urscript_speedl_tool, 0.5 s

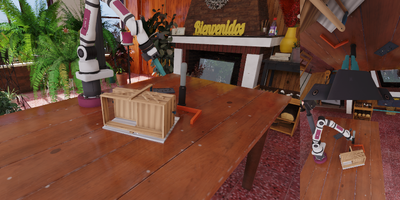R 61 193 871, 49 85 20, -37 -1 93, 6. Camera 395, 0 36 93, 100 1 0

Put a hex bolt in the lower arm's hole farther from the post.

speedl(in_tool([0.117, -0.145, -0.130, -0.01, -0.55, -0.01]), a=5)
rq_move(255)
